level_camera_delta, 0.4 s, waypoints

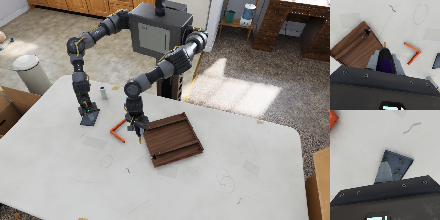R -472 1124 876, 1 100 0, -90 1 -44, 0. L -131 943 657, 0 100 0, -89 0 45, 33. Base. Camera 1166, 1 76 65, 100 -1 0

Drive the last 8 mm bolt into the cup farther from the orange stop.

R501500500500500500500 L568520467500500500467 B500500501
